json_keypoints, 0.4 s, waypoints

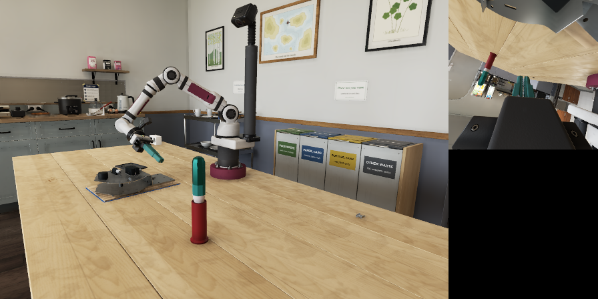R 363 38 131, -25 83 -49, -88 -41 -25, 2. Camera 809 1027 377, -60 -78 -19, -80 61 1
{"arm": {"points": [392.4, -61.8, 190.5, 372.4, 42.9, 134.3, 352.9, 33.8, 128.7]}}

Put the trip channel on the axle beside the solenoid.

{"arm": {"points": [354.0, 72.9, 213.5, 311.0, 156.4, 137.7, 295.3, 137.0, 129.7]}}
